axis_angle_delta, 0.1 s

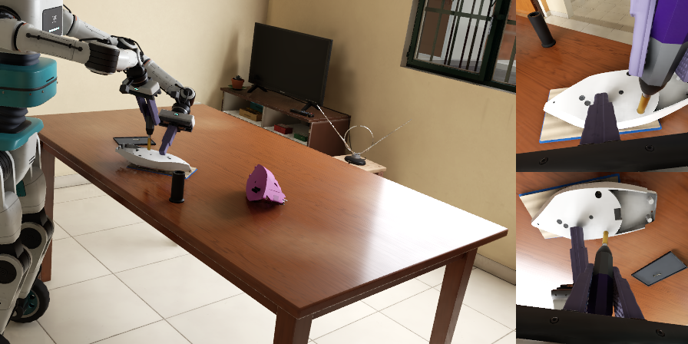R 453 148 157, 25 40 -88, -84 54 0, 29. L 503 111 58, -21 -76 -62, -97 24 3, 0. Base. Camera 732 -1980 726, 5 95 -32, 99 -2 12

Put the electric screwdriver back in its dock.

right position: 0.1 0.2 1.0; rotation: -0.85 0.53 -0.01 1.0; gripper: 1.9
left position: -0.4 0.4 -1.7; rotation: 0.98 0.18 -0.07 1.9
base: 0.0 0.0 0.0
